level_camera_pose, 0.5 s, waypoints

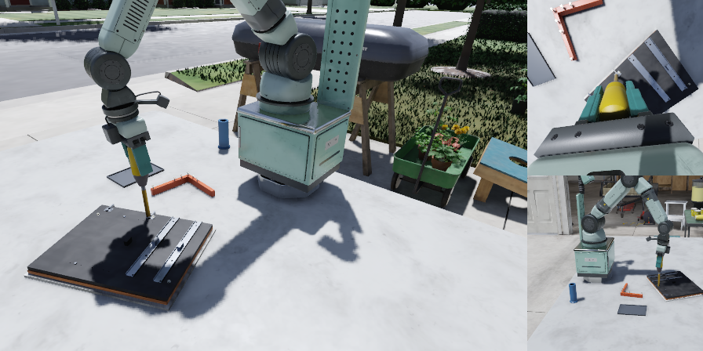R -273 358 683, 11 99 10, 68 0 -73, 39. Camera 527, 1 48 88, 100 -3 0
R432590421511599510568500427039

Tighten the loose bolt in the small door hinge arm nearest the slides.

R434586420511599510568500427030
